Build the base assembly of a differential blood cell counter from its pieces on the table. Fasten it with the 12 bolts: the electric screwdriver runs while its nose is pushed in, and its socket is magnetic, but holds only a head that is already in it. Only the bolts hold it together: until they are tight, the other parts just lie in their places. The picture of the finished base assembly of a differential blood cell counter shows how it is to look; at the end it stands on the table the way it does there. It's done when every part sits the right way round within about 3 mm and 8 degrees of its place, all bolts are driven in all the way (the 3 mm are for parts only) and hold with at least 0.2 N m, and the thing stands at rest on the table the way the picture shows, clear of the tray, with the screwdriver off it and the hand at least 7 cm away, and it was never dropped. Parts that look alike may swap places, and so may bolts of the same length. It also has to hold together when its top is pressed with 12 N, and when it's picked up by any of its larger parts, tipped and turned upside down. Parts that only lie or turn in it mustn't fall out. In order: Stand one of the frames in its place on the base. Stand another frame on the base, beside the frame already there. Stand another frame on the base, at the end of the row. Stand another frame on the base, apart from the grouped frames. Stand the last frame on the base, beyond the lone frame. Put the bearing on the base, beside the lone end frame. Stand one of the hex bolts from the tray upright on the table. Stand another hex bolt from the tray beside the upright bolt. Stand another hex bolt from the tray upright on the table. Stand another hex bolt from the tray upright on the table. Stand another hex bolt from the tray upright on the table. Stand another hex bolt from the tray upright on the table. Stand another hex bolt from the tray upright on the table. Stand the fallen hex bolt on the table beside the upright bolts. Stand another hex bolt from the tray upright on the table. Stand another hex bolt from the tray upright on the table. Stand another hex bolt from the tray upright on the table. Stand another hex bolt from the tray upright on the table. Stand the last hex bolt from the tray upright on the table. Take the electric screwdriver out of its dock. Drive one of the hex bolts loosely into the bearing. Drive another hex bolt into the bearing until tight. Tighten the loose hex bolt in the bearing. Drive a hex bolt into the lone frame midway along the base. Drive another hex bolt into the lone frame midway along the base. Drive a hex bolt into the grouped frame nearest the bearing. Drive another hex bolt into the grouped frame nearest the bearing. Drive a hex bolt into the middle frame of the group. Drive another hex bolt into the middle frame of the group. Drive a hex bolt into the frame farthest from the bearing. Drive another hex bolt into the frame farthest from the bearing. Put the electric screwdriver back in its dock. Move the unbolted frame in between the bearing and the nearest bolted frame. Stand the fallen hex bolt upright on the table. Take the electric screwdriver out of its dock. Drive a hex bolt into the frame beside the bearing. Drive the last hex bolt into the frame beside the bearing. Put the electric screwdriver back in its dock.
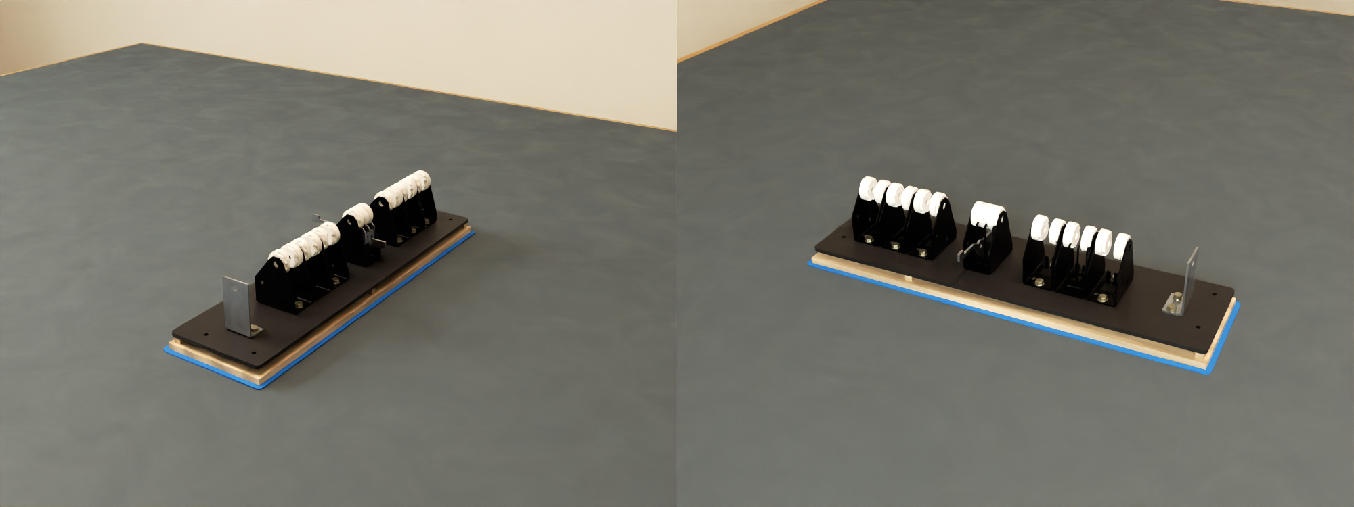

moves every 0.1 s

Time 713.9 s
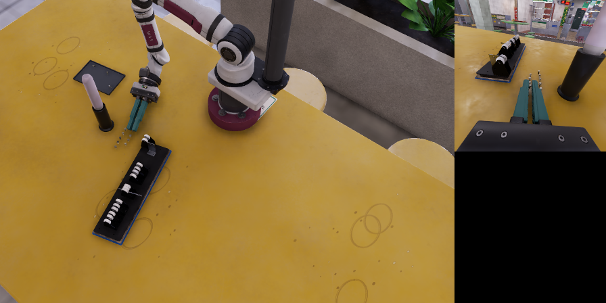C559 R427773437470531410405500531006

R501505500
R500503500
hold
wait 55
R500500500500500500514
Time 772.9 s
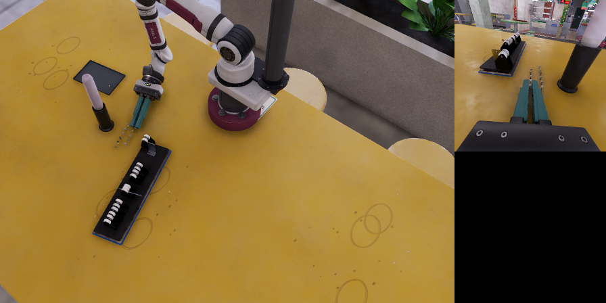C559 R429775441470531410405500532008

hold
hold
hold
hold
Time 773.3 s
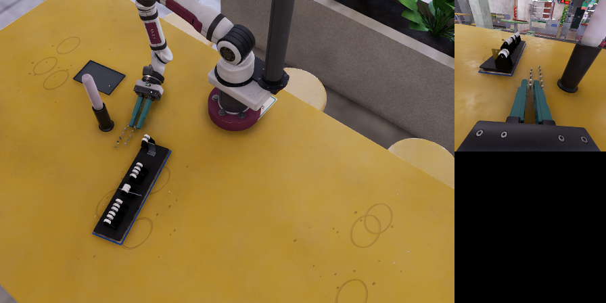C559 R429775441470532410405500532013

R500499501
R500498502
R501496503
R502492505
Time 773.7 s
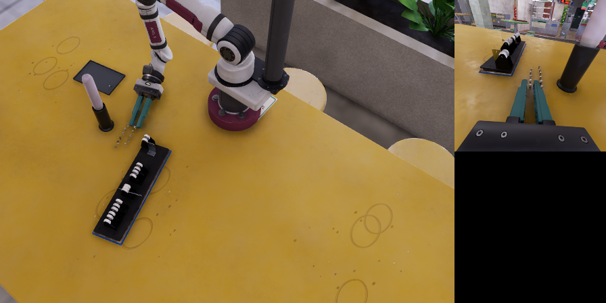C559 R429774442470532410405500532013

R502489507
R503485507501499501500
R503483507502497503500
R505482505504492509500
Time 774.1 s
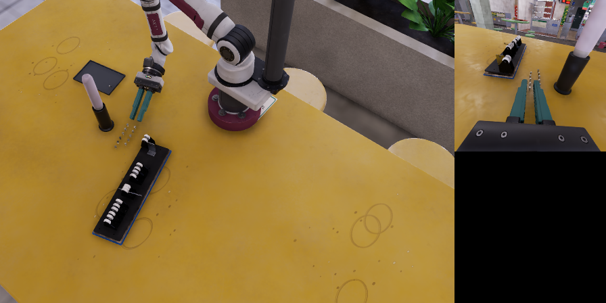C559 R430768445470533410405498531013

R506482502507487514500
R507483500509484517500
R508485500509482519503
R508487500509481520500
